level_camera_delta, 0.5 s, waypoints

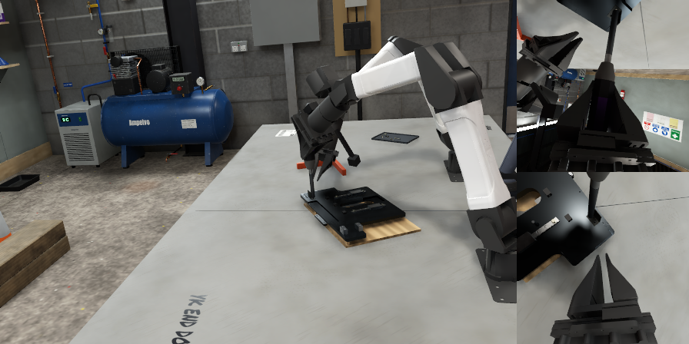R 117 484 1343, -38 81 -45, -92 -29 25, 11. L 93 392 1265, -49 62 61, -78 1 -63, 30. Camera 540, -3 32 95, 100 10 0

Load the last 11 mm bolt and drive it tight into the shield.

R502470562502507503505 L496454505504500503490
